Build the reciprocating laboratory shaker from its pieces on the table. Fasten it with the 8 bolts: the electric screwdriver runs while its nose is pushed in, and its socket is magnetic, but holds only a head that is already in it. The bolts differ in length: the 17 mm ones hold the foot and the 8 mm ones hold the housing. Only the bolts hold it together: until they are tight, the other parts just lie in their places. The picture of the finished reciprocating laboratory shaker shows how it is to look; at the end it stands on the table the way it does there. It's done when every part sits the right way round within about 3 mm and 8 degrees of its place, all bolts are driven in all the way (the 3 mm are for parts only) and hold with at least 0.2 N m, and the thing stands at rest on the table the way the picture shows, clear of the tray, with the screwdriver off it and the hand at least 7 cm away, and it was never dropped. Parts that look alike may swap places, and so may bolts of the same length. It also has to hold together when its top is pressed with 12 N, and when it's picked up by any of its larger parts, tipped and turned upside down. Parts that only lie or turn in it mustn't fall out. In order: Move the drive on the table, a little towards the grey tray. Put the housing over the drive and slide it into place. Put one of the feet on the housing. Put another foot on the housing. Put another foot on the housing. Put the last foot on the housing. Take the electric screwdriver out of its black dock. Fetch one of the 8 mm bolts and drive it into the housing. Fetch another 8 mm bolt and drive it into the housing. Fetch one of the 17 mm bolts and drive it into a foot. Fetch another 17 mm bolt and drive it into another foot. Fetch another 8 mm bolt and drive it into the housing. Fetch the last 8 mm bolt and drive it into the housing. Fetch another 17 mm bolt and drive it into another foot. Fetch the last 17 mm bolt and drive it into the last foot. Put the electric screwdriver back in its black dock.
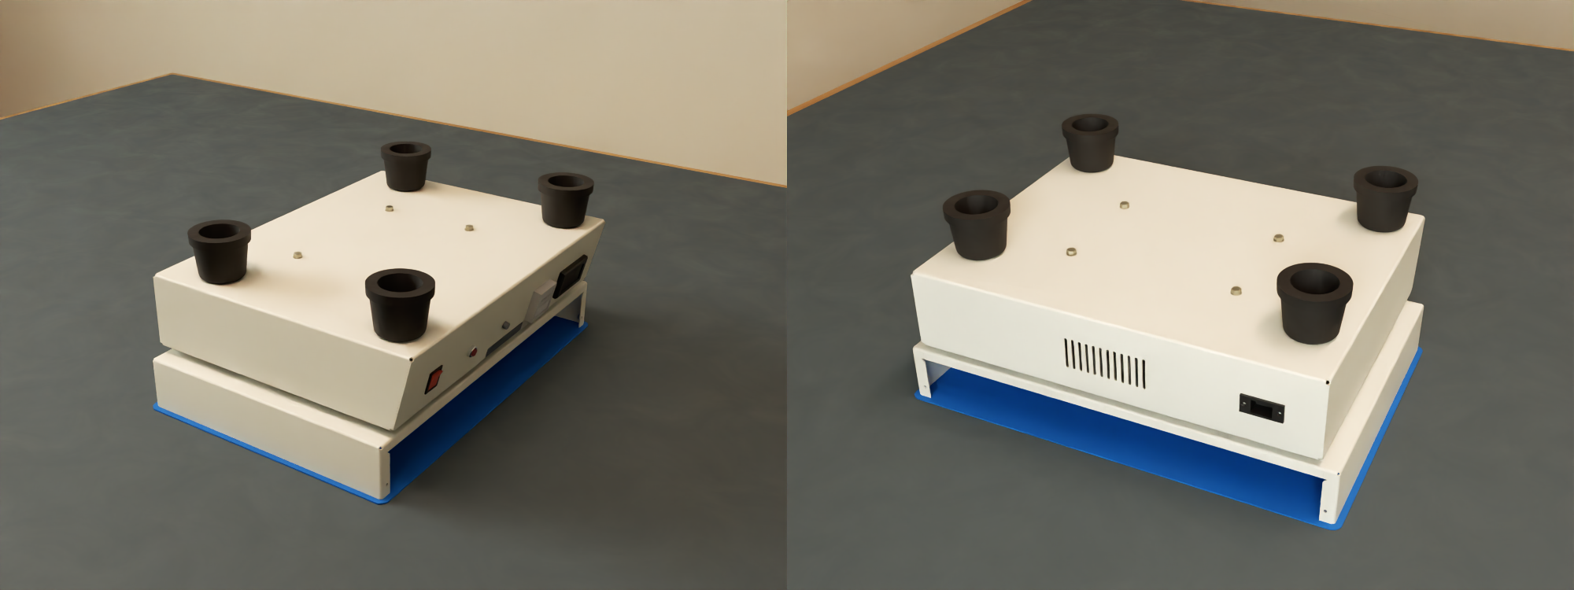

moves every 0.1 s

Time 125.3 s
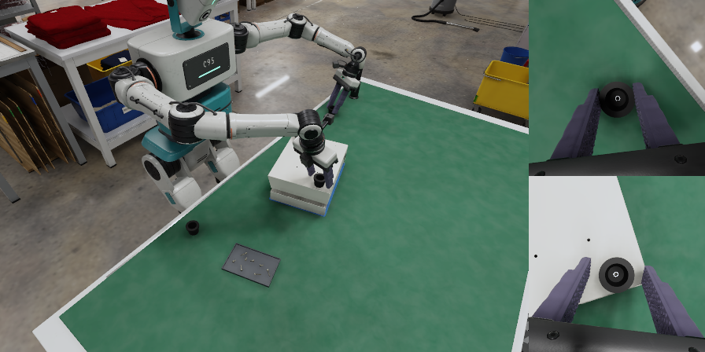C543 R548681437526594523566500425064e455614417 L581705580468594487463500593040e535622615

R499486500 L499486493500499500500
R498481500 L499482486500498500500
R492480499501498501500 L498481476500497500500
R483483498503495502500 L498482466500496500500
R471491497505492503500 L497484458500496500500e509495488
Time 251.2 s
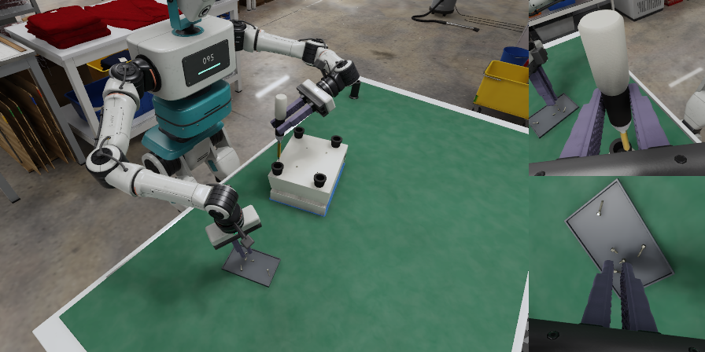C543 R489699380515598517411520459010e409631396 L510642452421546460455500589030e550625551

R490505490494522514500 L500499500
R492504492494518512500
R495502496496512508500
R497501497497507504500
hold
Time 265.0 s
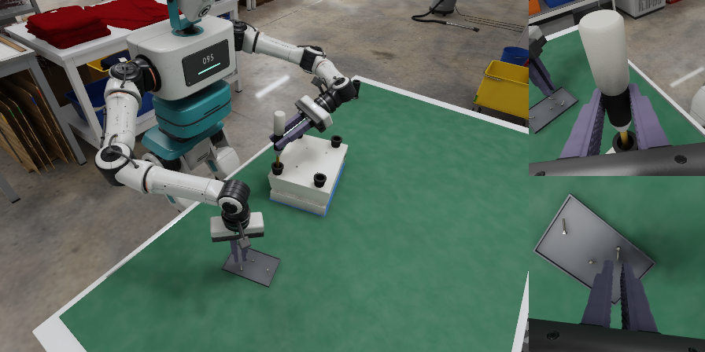C543 R485701377499600505401500486010e414630397 L509653448420545460455500589030e548631549

hold
R500502500 L500505500
R500505499 L500506500
R501509498 L500506500
R501512498
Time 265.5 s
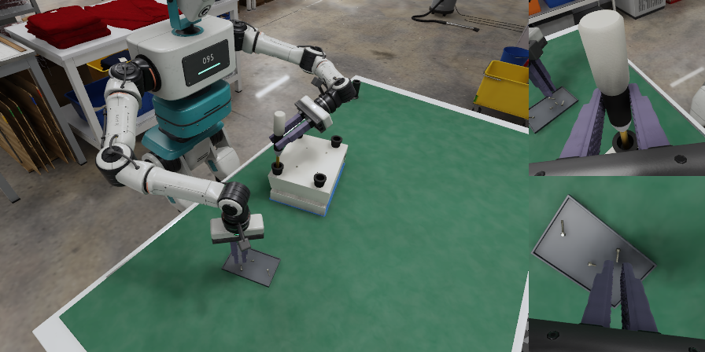C543 R485703376499600505401500486010e415631397 L509653448421545460455500589030e548631549

R501514499 L500506500
R501514499
R500512499
R500509500
R500506501 L500506500
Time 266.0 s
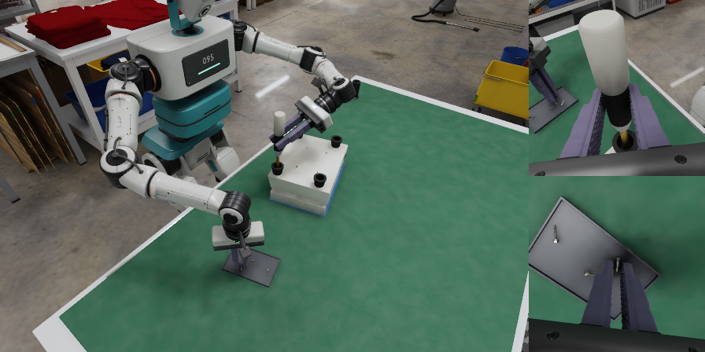C543 R485710376499600505401500486010e415633398 L509654448420545460455500589030e548631549

hold
R500502500
R500502500501500501490
hold
R500502500500500500500
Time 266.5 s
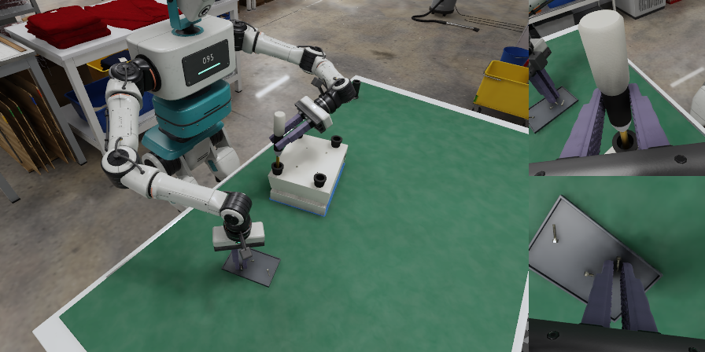C543 R486710376498600506401499486009e416634398 L509654448420545460455500589030e548632549

hold
hold
hold
hold
hold
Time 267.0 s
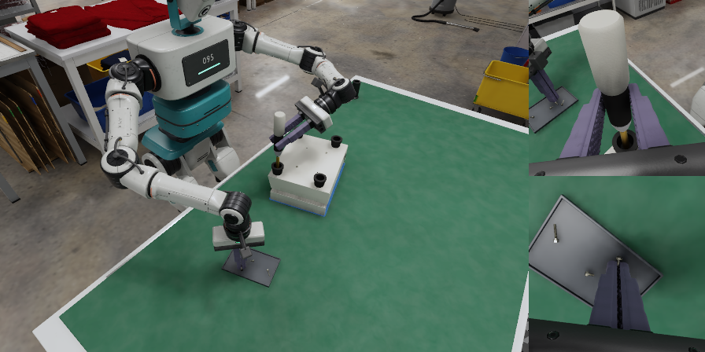C543 R486710376499600505401500486001e416634398 L509654448420545460455500589030e548632549

L500505500
hold
hold
L500506500
hold
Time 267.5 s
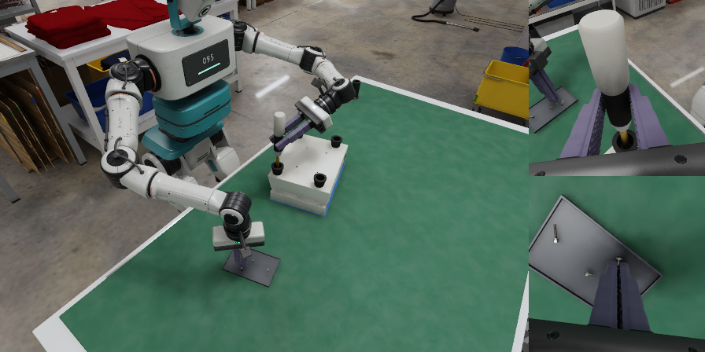C543 R486710376499600505401500486002e416634398 L509654448420545460455500589030e548632549

hold
hold
hold
hold
L500506500
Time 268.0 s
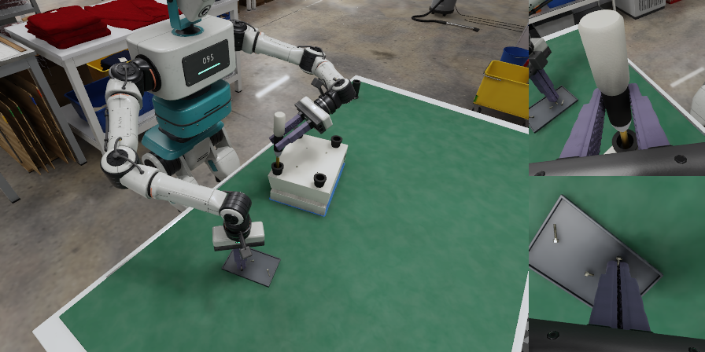C543 R486710376499600505401500486002e416634398 L509654448420545460455500589030e548632549

hold
hold
hold
hold
hold
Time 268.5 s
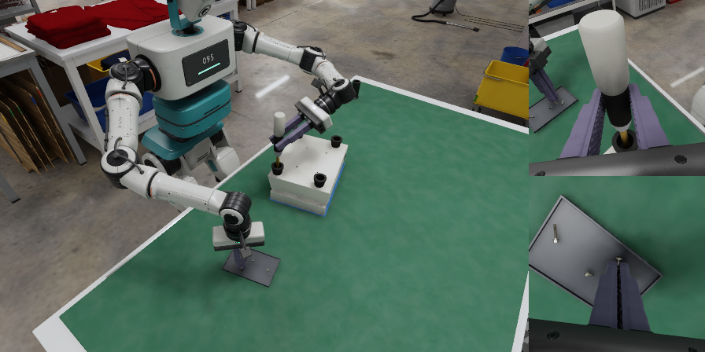C543 R486710376499600505401500486002e416634398 L509654448420545460455500589030e548632549

hold
hold
hold
L500506500
hold
